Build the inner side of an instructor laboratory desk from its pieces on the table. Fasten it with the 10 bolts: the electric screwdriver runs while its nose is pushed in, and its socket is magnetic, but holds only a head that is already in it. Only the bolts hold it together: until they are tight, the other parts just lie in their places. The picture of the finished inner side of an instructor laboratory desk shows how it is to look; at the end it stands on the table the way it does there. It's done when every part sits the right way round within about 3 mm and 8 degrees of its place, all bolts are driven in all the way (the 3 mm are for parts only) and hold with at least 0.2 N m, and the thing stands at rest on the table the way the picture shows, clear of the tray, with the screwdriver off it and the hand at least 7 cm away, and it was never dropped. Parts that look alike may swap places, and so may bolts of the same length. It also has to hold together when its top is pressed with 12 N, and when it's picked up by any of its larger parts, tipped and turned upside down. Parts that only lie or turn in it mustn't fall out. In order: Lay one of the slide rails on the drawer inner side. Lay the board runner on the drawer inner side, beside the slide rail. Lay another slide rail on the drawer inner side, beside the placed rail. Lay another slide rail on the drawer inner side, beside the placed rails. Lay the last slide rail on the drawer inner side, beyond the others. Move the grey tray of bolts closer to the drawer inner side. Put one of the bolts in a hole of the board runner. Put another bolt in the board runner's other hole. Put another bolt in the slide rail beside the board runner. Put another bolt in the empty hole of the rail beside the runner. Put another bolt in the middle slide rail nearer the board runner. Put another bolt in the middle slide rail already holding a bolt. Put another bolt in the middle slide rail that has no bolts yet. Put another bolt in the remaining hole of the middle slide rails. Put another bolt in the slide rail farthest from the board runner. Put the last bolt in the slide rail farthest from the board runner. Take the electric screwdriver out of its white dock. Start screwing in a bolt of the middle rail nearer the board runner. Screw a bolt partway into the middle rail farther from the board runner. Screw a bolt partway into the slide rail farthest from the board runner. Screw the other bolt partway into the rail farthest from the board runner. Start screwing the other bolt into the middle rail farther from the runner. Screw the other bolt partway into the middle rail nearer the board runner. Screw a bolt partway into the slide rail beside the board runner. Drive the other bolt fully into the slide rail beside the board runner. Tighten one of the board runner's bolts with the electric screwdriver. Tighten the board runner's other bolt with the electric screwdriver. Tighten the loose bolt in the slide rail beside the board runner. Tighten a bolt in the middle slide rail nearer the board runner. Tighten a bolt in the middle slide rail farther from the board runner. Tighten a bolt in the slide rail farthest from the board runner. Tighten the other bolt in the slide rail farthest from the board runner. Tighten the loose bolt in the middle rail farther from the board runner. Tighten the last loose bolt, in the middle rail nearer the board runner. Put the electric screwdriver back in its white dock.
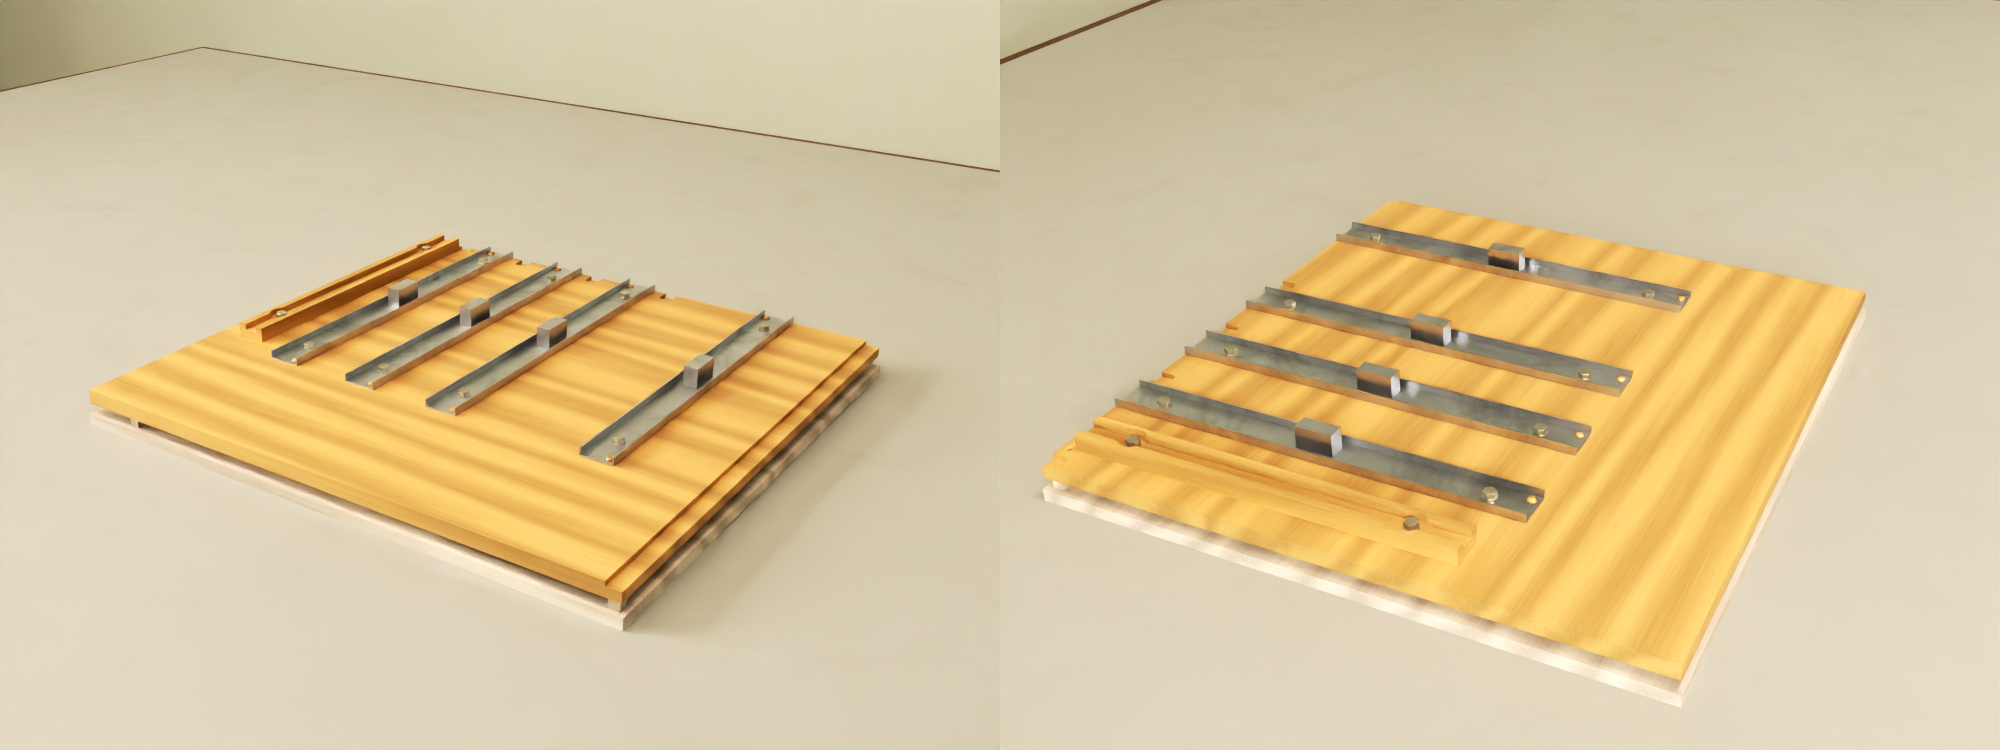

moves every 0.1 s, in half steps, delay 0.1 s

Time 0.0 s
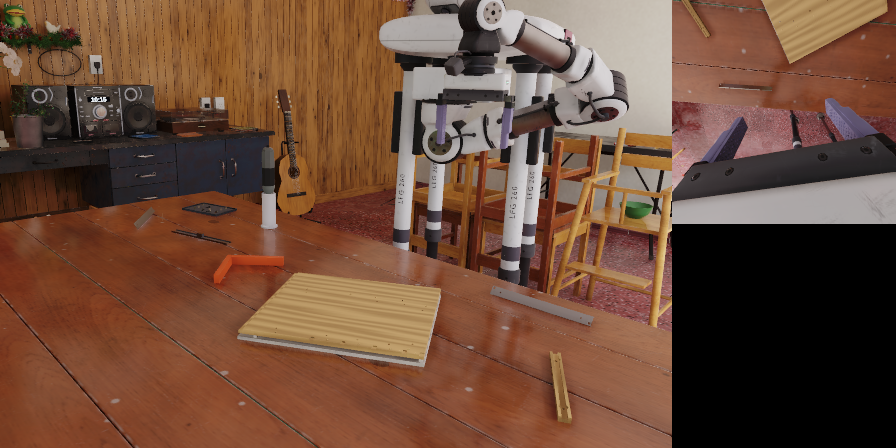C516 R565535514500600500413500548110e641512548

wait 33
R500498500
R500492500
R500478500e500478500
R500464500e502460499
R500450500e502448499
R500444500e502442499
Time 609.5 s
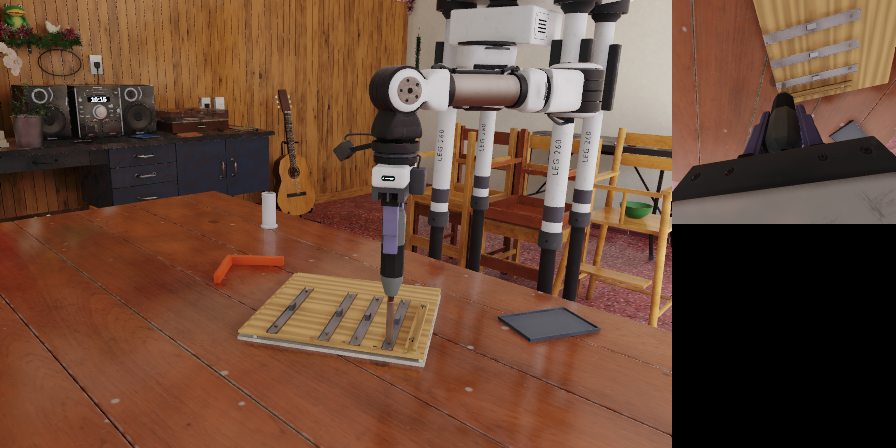C516 R523566450501600499527500596033e602508494

hold
hold
hold
R500498500
R500486500
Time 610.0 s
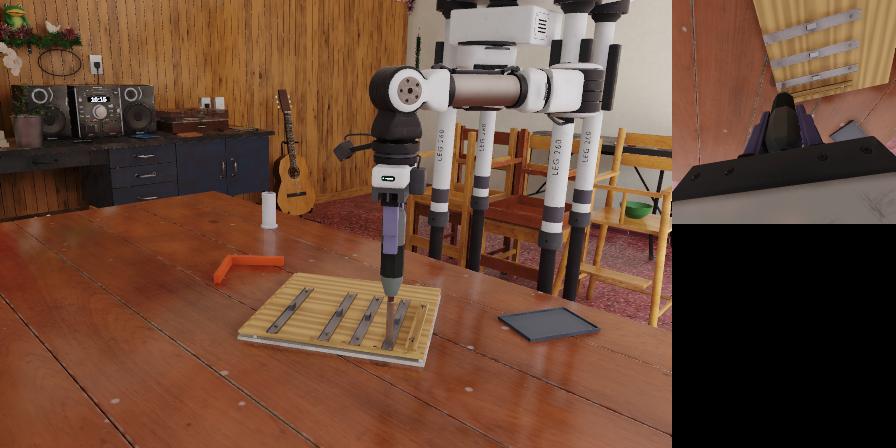C516 R523566450501600499527500596033e602508494

R500474500
R500462500
R501468502e498478501
R500484500
hold
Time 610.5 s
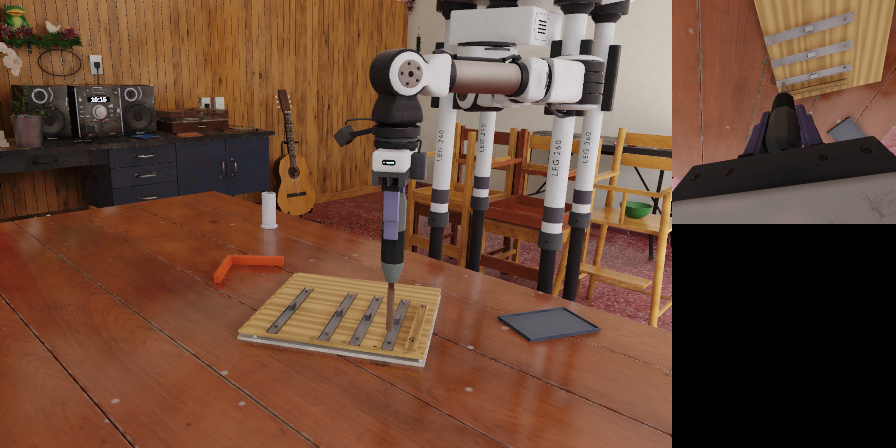C516 R523560450501600499527500596033e602504494

hold
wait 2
R501498502
R503498520
R508496544
R514496572
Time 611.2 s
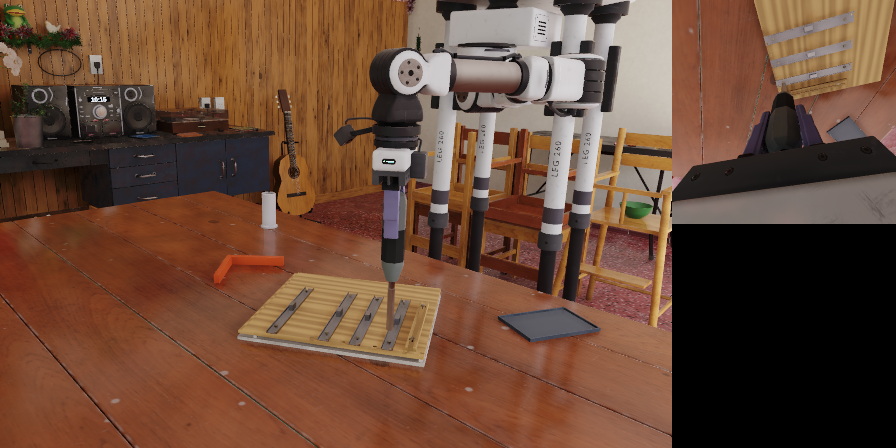C516 R523560453501600499527500596033e605504494

R519496589e550496513
R521496601
R521494605e547494516
R521496599
R518496585
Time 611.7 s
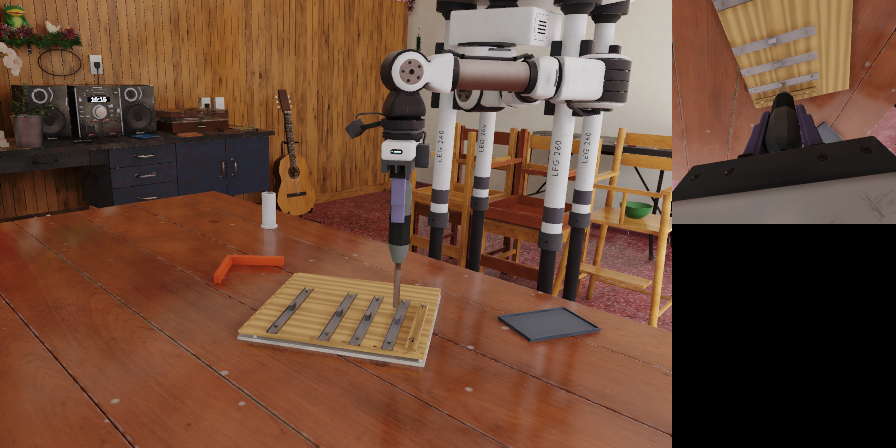C516 R529560477501600499527501596033e617504498

R512500566e520496507
R508506548
R504506526
R502504510
hold
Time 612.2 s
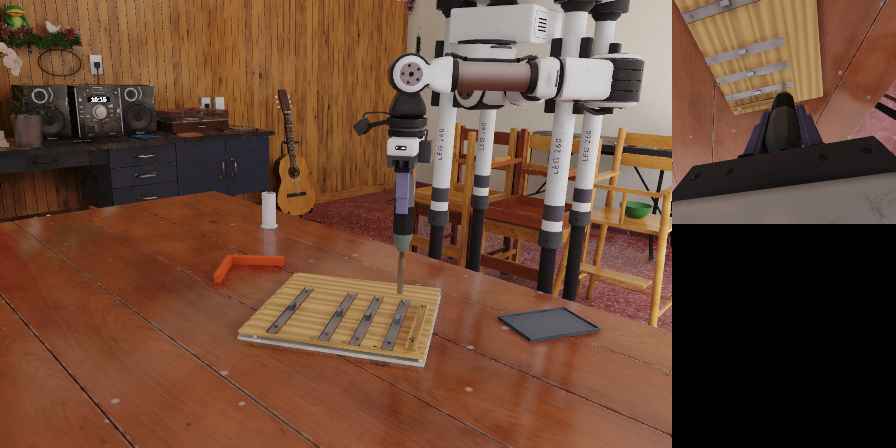C516 R532561490501600499527500596033e621504499

hold
hold
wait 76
R498498501499500498500
R493498505497500493500
R485498510493500488500
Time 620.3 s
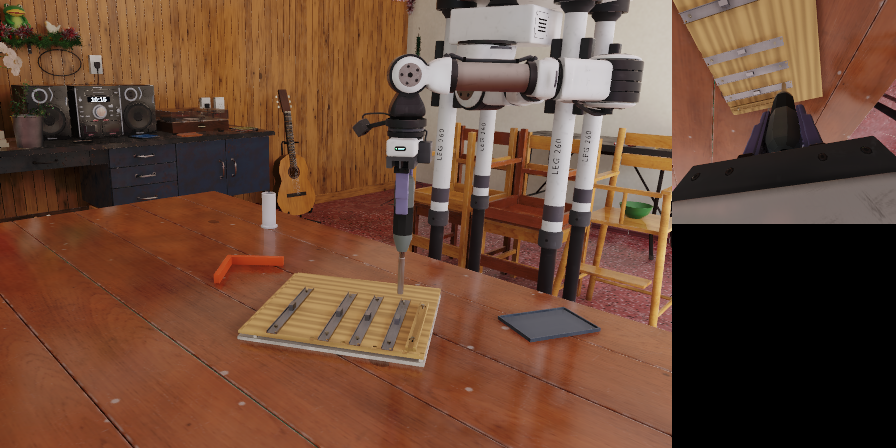C516 R531561490502600499527500596033e620504499

R475500514491500482500
R470504518489500476500
R467508519486500475500
R467512519486500475500e411476485
R469514518487500477500e413474490
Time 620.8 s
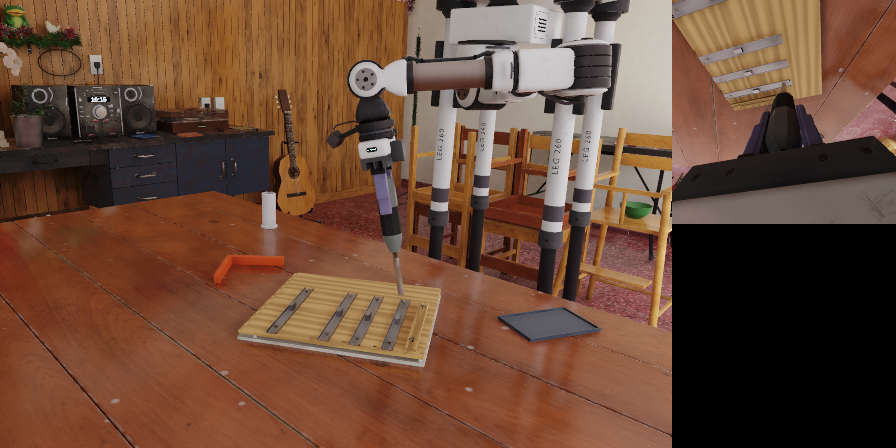C516 R524563495523597488527506596033e600498494

R472514517490500478500e419470497
R479510512492500484500e434468500
R486508508493500488500
R491504505495500493500e468488501
R495506504498500494500
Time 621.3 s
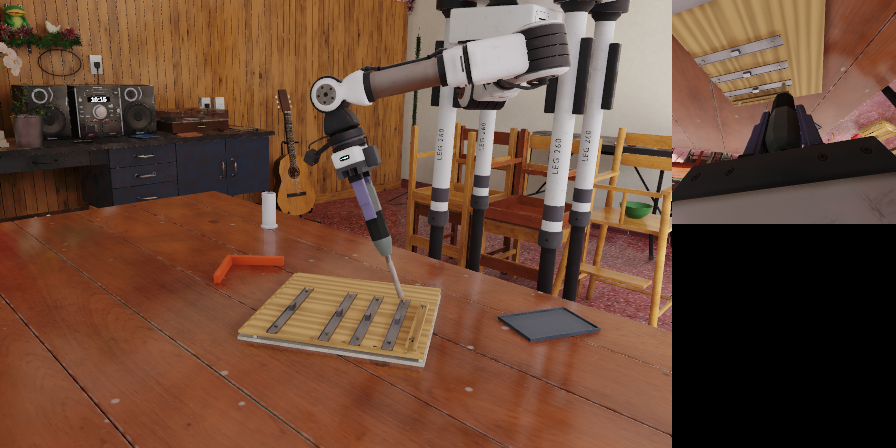C516 R519567498536591481528509596033e584492494

R498502501
R502502499
hold
hold
hold
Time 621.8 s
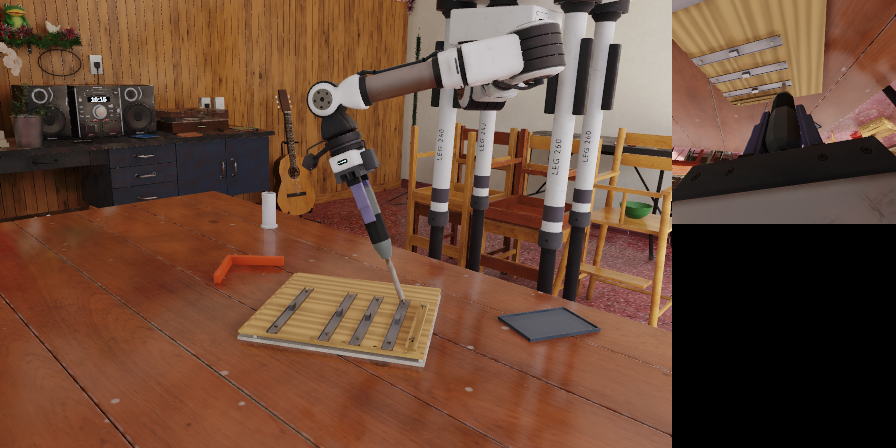C516 R519568498537591481528509595033e584492494

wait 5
R500498500
R502502499
hold
R502502499
hold
hold
hold
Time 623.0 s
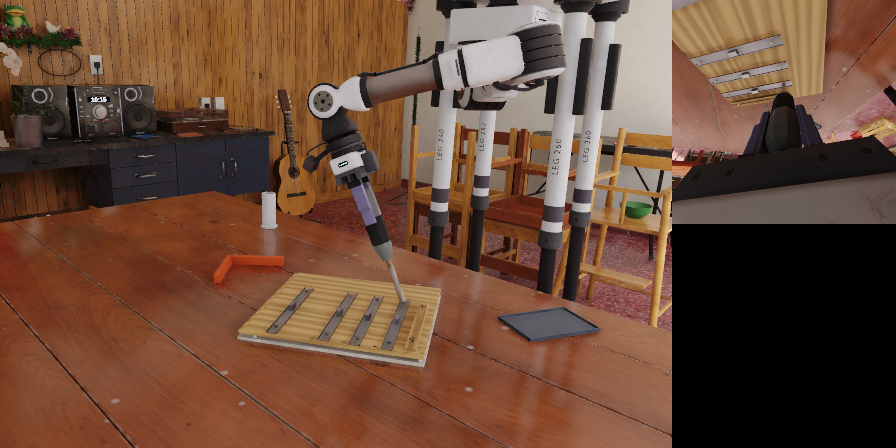C516 R519569497537591481528509595033e584493494

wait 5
R500496500
R504494499501500502500
R510490494503500507500
R520488490506500515500
R527486486510500520500
R532488483510500522500
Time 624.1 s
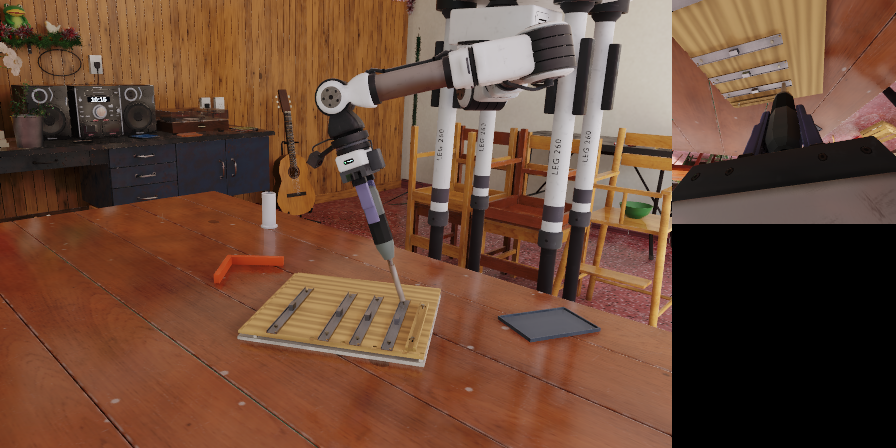C516 R522567496530594484528508596033e594493494

R534488483511500524500e587506514
R534490483511500524500
R534490483510500522500
R532492483510500522500
R527496486509500518500
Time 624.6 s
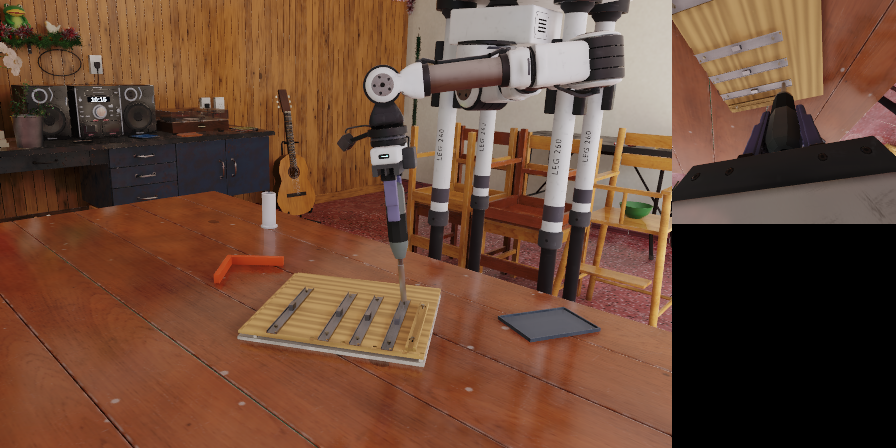C516 R530565492511599494527503596033e613496497

R520496490507500512500
R511498496
hold
hold
hold
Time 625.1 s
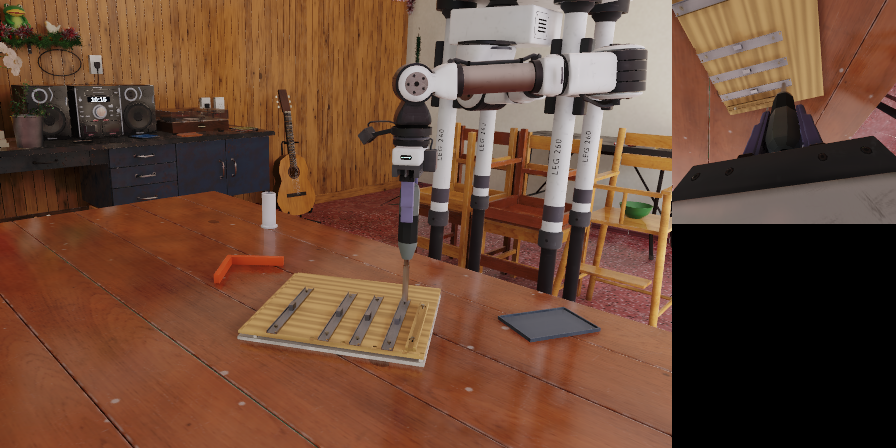C516 R534565489502600499527500596033e623500500

hold
hold
hold
hold
R500498500
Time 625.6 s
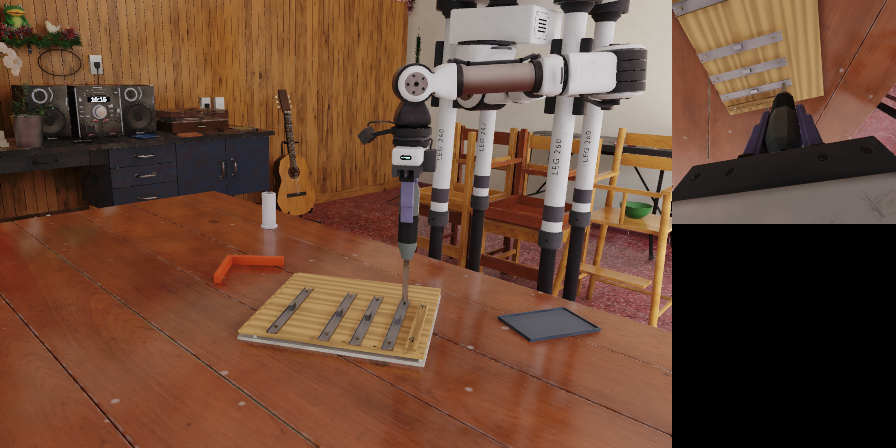C516 R534565489502600499527500596033e623500500

hold
R500500500
hold
hold
hold
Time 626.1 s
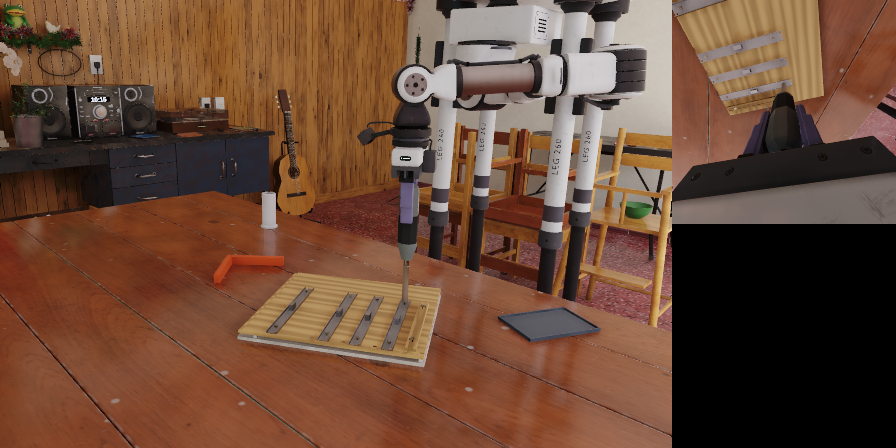C516 R534565489502600499527500596033e622500500

R500498500
hold
hold
hold
hold
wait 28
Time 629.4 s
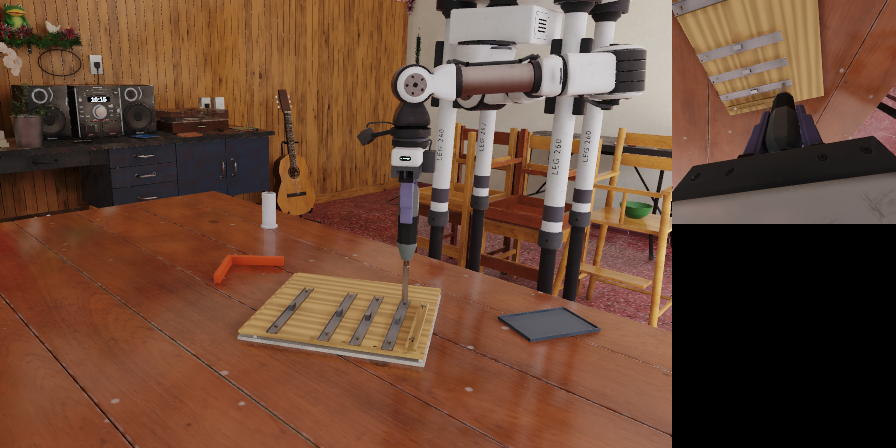C516 R534565489502600499527500596033e622500500

hold
hold
hold
hold
hold
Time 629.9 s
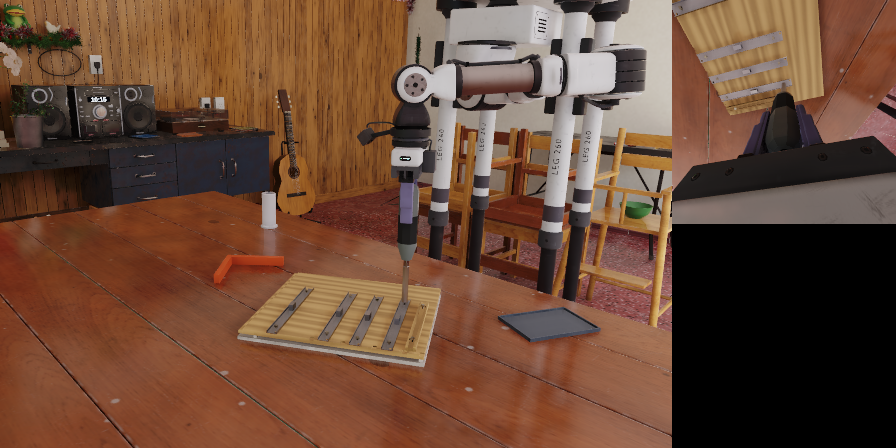C516 R534565489502600499527500596033e622500500

hold
hold
hold
hold
hold
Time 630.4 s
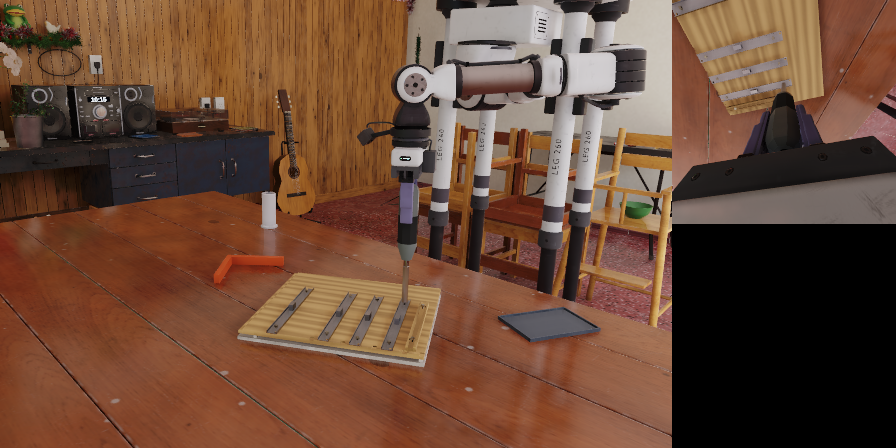C516 R534565489502600499527500596033e622500500

hold
hold
hold
hold
hold
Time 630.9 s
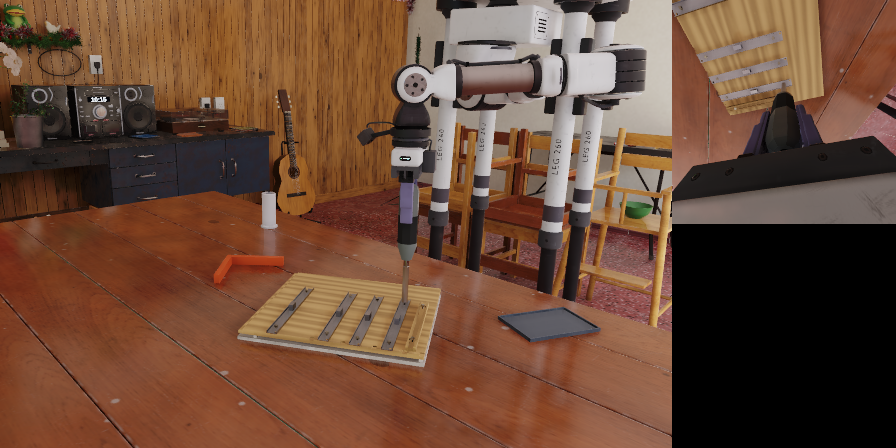C516 R534565489502600499527500596033e622500500

hold
hold
hold
hold
hold
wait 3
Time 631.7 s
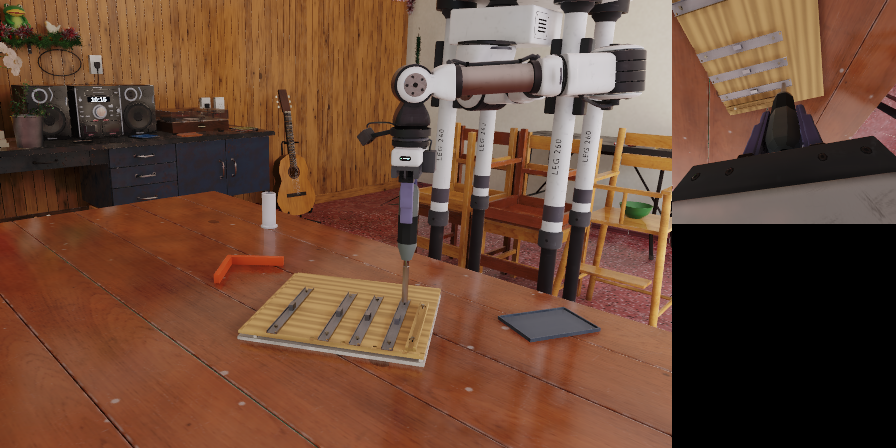C516 R534565489502600499527500596033e622500500

hold
hold
hold
hold
hold
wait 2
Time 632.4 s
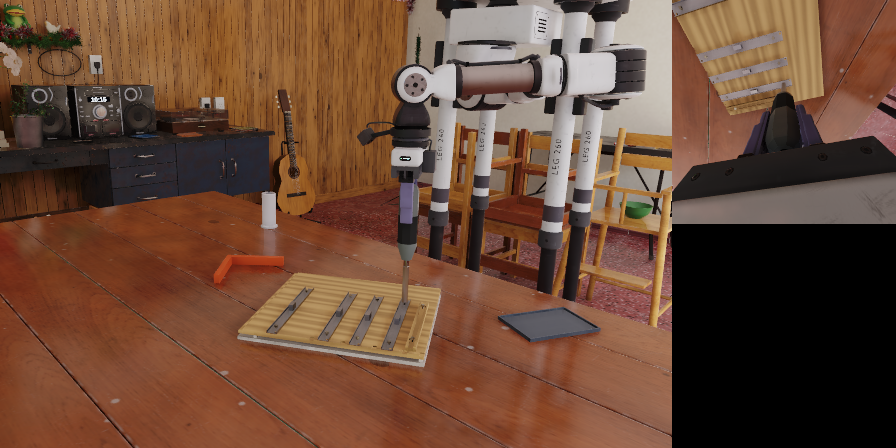C516 R534565489502600499527500596033e622500500

hold
hold
hold
hold
hold
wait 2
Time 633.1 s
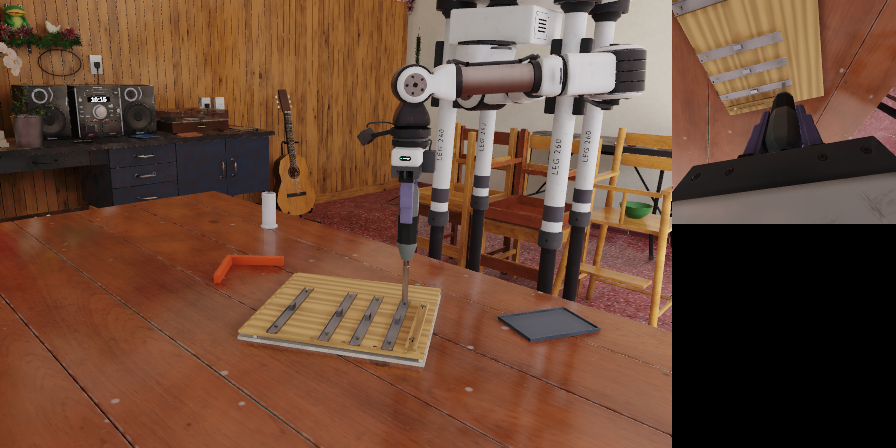C516 R534565489502600499527500596033e622500500

hold
hold
hold
hold
hold
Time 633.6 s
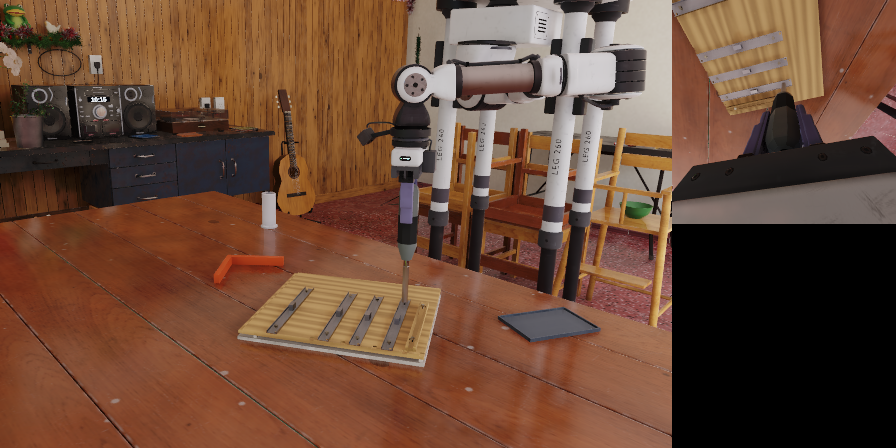C516 R534565489502600499527500596033e622500500

hold
hold
hold
hold
hold
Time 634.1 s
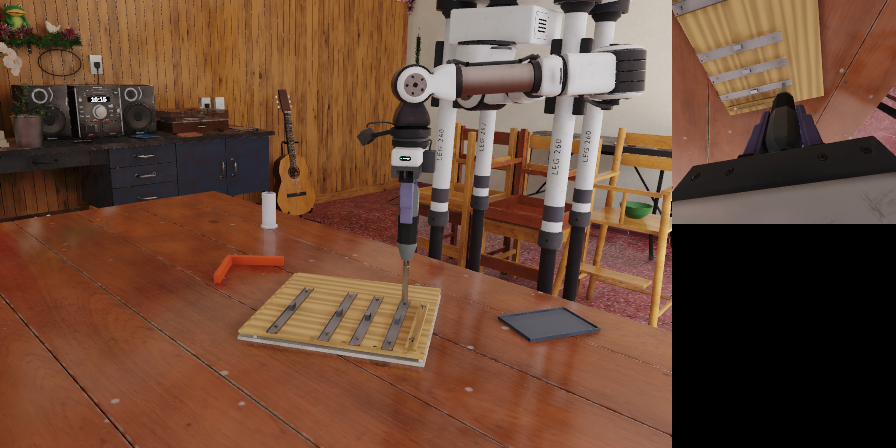C516 R534565489502600499527500596033e622500500

hold
hold
hold
hold
hold
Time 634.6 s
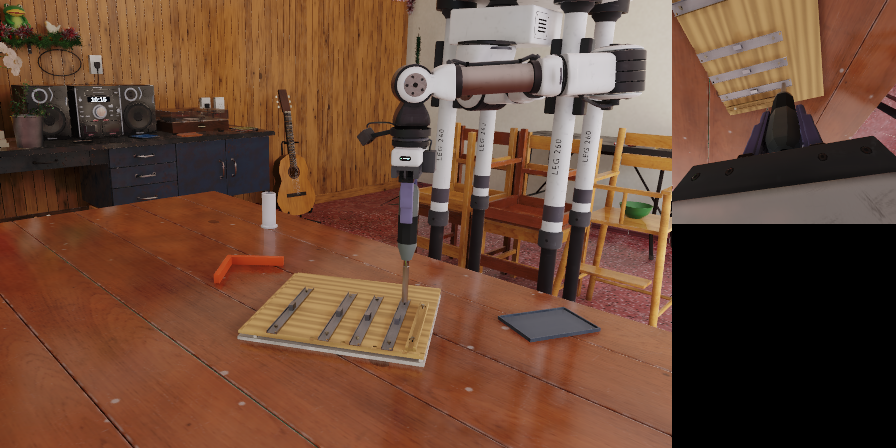C516 R534565489502600499527500596033e622500500

hold
hold
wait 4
R500500500
R500502500
R500504500
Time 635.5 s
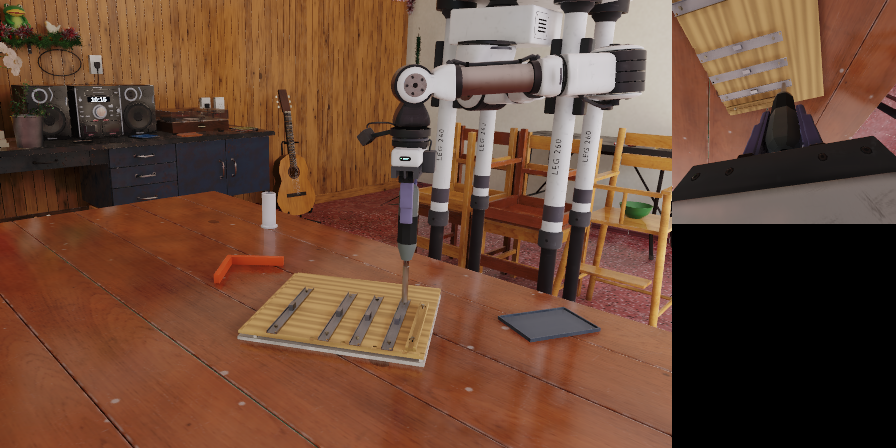C516 R534565490502600500527500596033e622500500

R500506500
R500510500
R500510500e501500502
hold
hold
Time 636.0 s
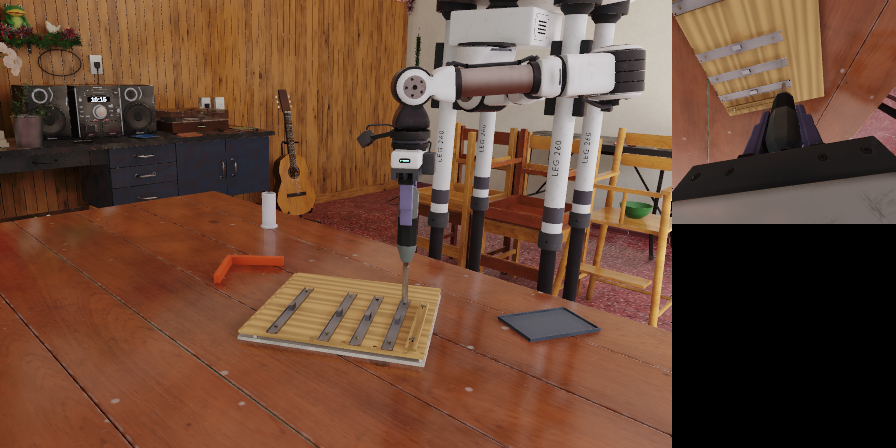C516 R533566490502600499527500596033e622500500

R500506500
R502508499
hold
hold
hold
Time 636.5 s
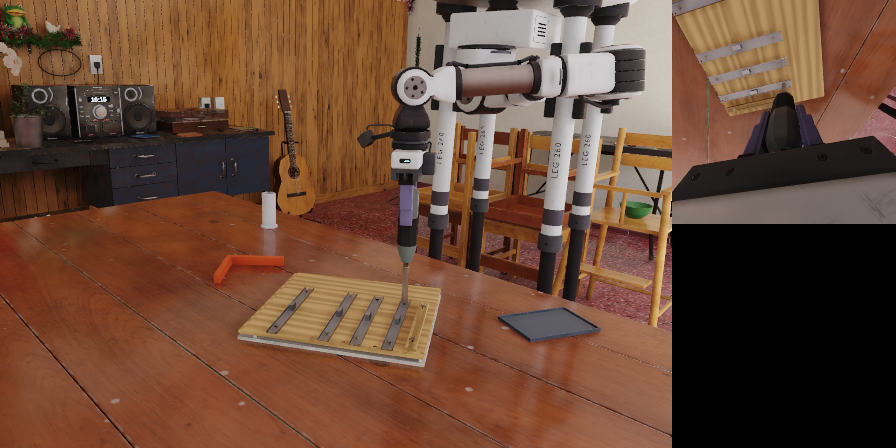C516 R534566490502600499527500596033e622500500

hold
R500506500
hold
hold
hold
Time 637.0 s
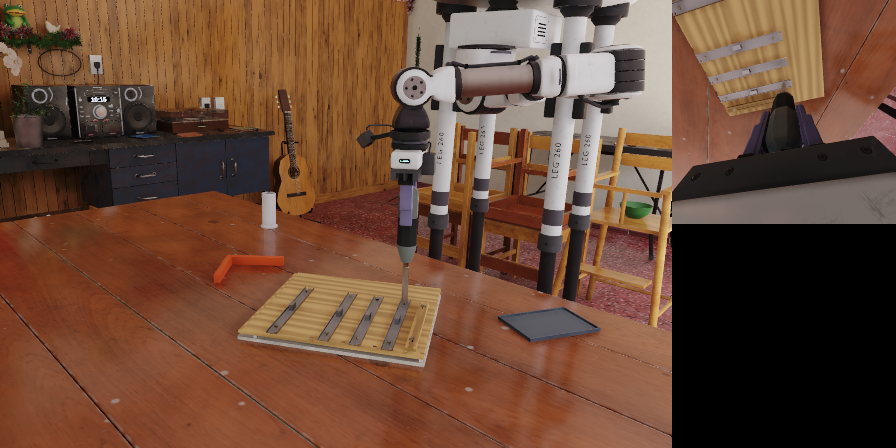C516 R533566490502600499527500596033e622500500

hold
hold
hold
hold
hold
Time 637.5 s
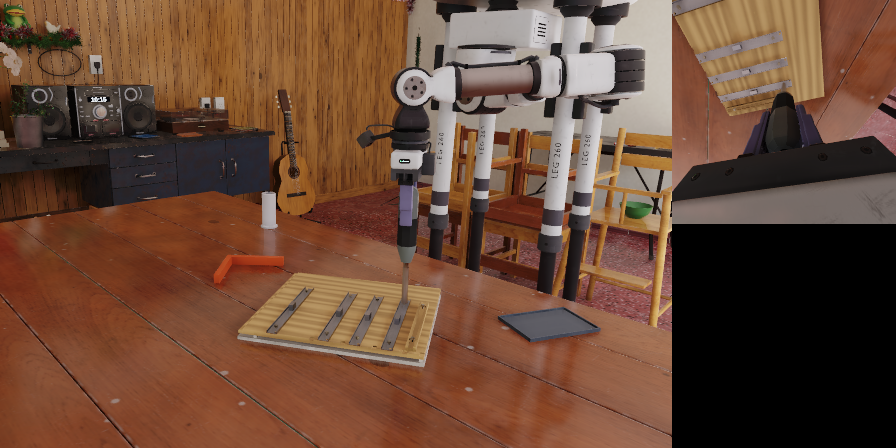C516 R533566490502600499527500596033e622500500

hold
hold
hold
hold
hold
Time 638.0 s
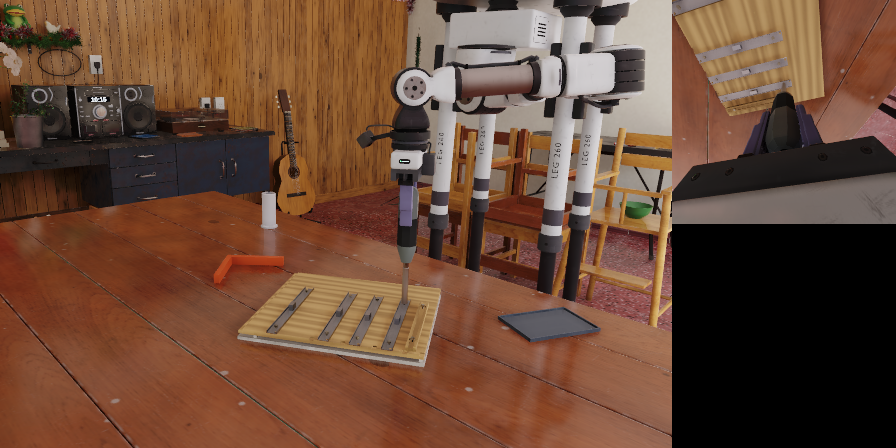C516 R533566490502600499527500596033e622500500

hold
hold
hold
hold
hold
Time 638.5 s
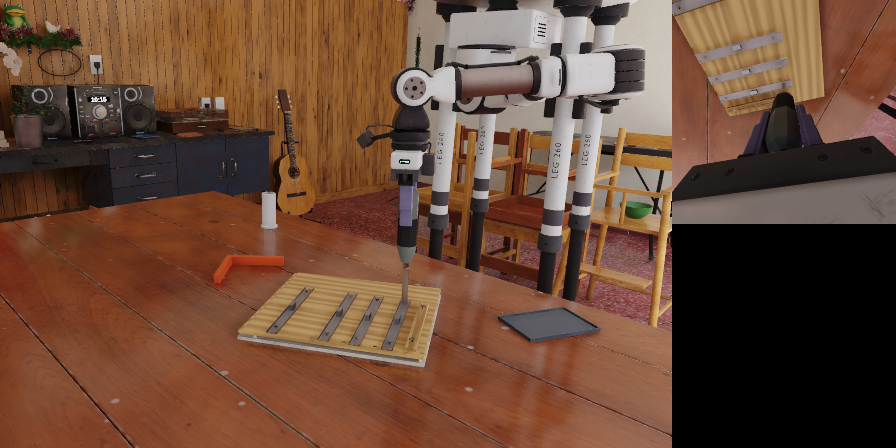C516 R533566490502600499527500596033e622501500

R500506500
R500510500
R500512500
R500512500
hold
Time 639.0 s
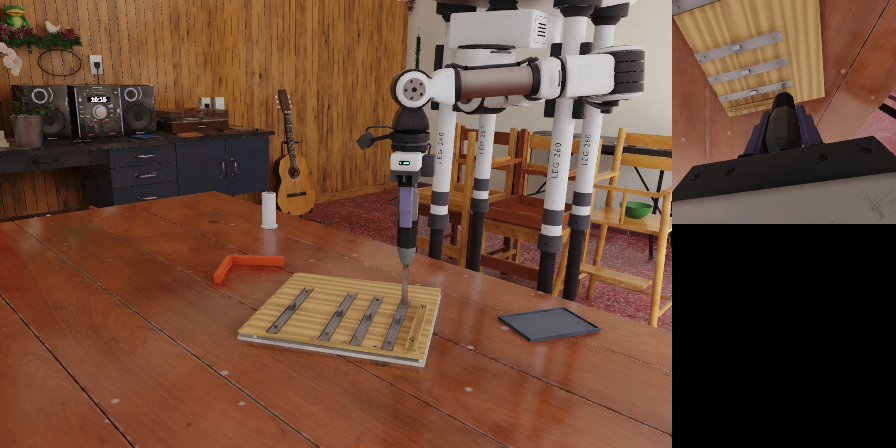C516 R533567490502600499527500596033e622501500

hold
R502510499
hold
hold
R500510500
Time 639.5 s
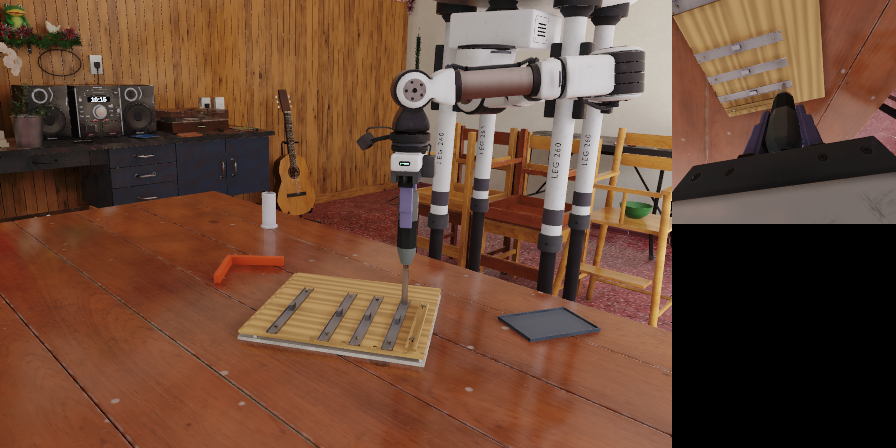C516 R533567490502600499527500596033e622501500

hold
hold
hold
hold
hold
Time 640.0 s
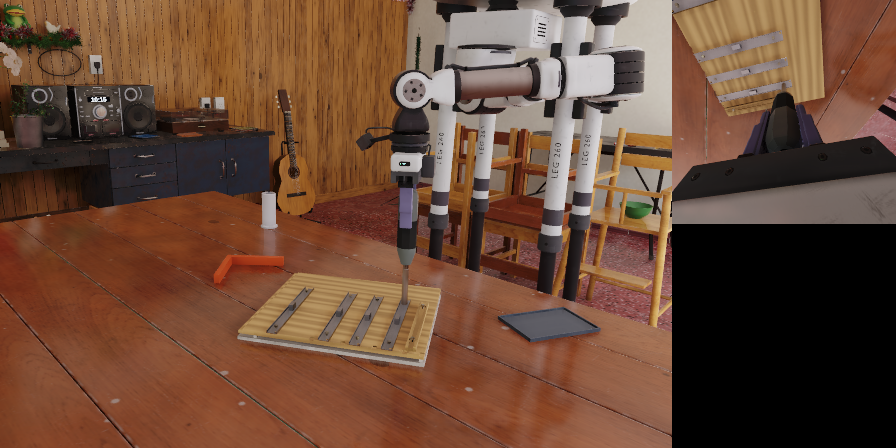C516 R533567490502600499526500596033e622501500

hold
hold
hold
hold
hold
hold
